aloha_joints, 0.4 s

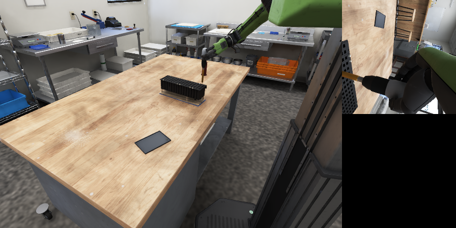R joints -37 66 47 70 -20, 291 -613 288, 85 -21 -48, 23 97 -1, 28, tips 15 27 124, 23 70 126, 7 68 125, -10 43 56. Torso joints 924. Base. Camera 274 539 606, 16 -83 -54, -98 -19 0
[-0.654, 1.155, 0.826, 1.220, -0.351, 0.29, 0.015, 0.027, 0.124, 0.023, 0.070, 0.126, 0.007, 0.068, 0.125, -0.010, 0.043, 0.056, 0.924, 0.000, 0.000, 0.000]

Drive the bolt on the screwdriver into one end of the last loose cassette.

[-0.651, 1.146, 0.825, 1.213, -0.354, 0.13, 0.015, 0.047, 0.118, 0.022, 0.059, 0.124, 0.006, 0.060, 0.122, -0.011, 0.042, 0.056, 0.924, 0.000, 0.000, 0.000]
